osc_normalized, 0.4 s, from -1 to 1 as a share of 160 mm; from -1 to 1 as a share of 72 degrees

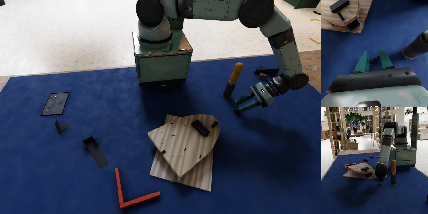R 292 323 54, -4 -75 -66, -100 5 0, 33. Camera 740 -129 633, -65 12 -75, 16 99 2

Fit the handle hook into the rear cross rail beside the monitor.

[0.013, 0.011, -0.002, 0.192, -0.063, -0.347, 0.39]
